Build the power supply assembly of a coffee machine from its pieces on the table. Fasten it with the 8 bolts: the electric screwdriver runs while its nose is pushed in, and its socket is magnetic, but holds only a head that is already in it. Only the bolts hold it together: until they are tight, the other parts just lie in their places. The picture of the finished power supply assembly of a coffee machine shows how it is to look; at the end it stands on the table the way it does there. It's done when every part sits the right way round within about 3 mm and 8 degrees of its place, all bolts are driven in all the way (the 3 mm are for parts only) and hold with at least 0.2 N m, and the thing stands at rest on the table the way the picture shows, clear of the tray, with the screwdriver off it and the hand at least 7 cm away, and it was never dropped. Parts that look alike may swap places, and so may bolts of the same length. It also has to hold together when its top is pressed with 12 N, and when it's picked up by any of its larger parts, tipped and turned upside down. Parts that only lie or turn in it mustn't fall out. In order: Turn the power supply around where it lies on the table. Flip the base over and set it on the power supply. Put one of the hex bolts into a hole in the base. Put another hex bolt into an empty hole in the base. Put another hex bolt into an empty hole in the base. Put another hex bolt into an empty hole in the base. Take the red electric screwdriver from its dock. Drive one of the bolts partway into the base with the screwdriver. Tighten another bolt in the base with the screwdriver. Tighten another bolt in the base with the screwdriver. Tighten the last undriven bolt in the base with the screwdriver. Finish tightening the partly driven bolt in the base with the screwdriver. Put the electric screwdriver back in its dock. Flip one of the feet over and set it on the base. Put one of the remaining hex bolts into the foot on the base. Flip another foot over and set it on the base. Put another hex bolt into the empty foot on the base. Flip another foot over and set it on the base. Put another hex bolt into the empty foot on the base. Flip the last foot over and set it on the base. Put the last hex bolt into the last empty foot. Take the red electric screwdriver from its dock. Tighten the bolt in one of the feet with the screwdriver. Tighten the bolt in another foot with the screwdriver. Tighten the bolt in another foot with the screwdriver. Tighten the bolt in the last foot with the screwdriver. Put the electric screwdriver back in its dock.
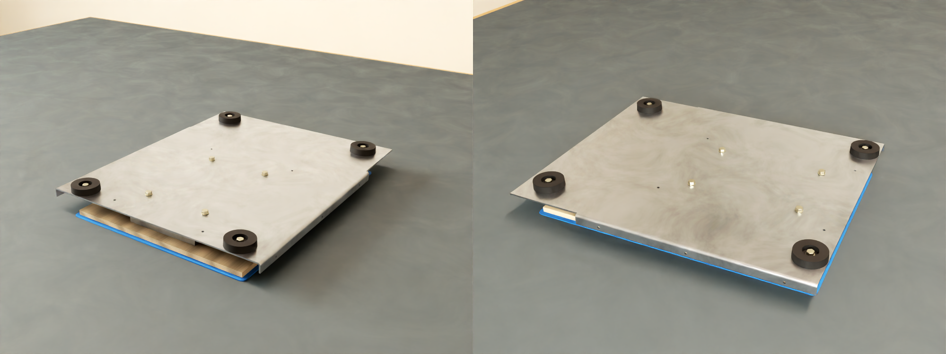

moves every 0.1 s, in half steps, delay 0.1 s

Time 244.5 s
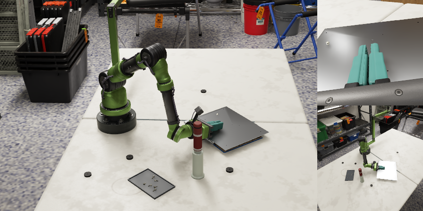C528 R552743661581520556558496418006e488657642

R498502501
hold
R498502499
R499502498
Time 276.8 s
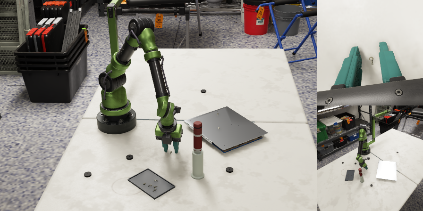C528 R501754632508595530597500476030e478637659

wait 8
R500498500
R500490500
R501486502496500501500
R500490500490502503500
R501496498485502504500
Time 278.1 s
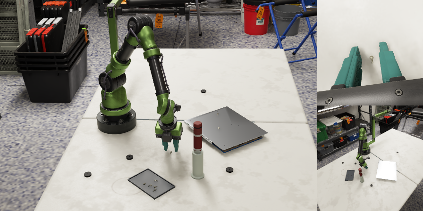C528 R501752633507596528597500476030e477636661

R503500497476502505500
R501502498471502506500
R499500498473502508500
R499500498479502506500
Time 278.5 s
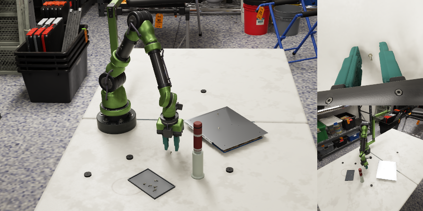C528 R502751632503600509597500474030e477633668

R500500500487500504500
R499500502492500502500
R499500502496500501500
hold
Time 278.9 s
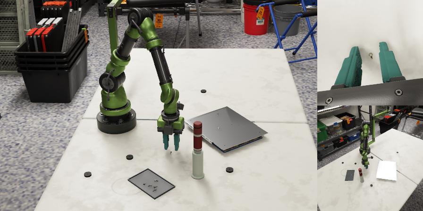C528 R502751632500600500596500473030e477632673

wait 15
R500500500500500500497
R500500500500498500496
R500504500500494500508
R500506500500490500497
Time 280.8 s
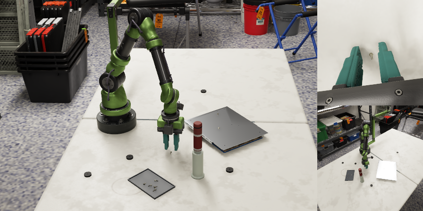C528 R501751632500600500597500475026e477632673

R499508502500488500500
R498510501500492500500
R500510500500496500497
R500510500
